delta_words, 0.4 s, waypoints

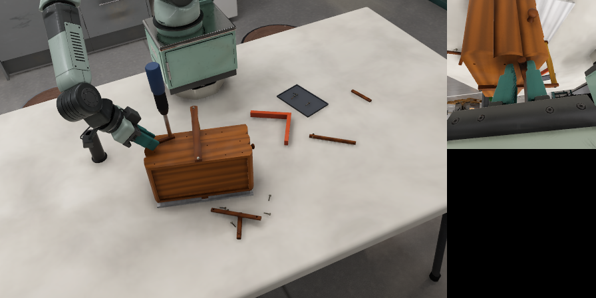R -247 747 795, 52 82 26, -45 0 89, 20. Camera 920, -5 70 71, 100 8 0

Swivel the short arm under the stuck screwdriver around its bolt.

R away 2 cw 3
